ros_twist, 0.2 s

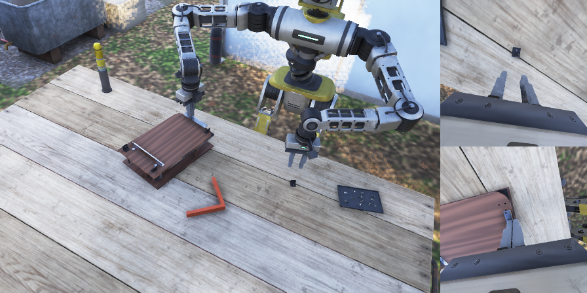R 389 -333 102, 0 1 -100, -97 25 0, 0. L 413 118 67, 1 -1 -100, 32 -95 1, 29. Base. Camera 1273 182 921, -66 -28 -70, -44 90 6

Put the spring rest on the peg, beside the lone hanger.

right_twist: {linear: {x: 0.000, y: 0.000, z: -0.021}, angular: {x: 0.00, y: 0.00, z: 0.00}}
right_gripper: {position: 0.000}
left_twist: {linear: {x: 0.000, y: 0.000, z: 0.000}, angular: {x: 0.00, y: 0.00, z: 0.00}}
left_gripper: {position: 0.029}
cmd_vel: {linear: {x: 0.000, y: 0.000}, angular: {z: 0.00}}
